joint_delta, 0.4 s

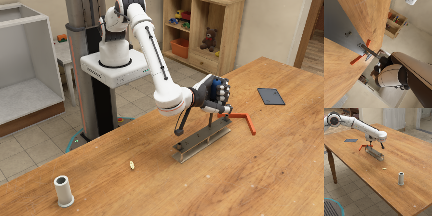R joints 21 56 67 -71 -115 1, 784 23 169, 70 70 -17, -72 68 -17, 0, tips 49 92 145, 29 60 90, 8 56 92, -14 51 85, -31 49 80. Torso joints 448. Base. Camera 1228 -779 717, -60 58 -55, 69 73 1

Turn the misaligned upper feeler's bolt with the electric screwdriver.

R506419637484671399500t499501500i499503495m499509494r499510494l499507493 B500500500
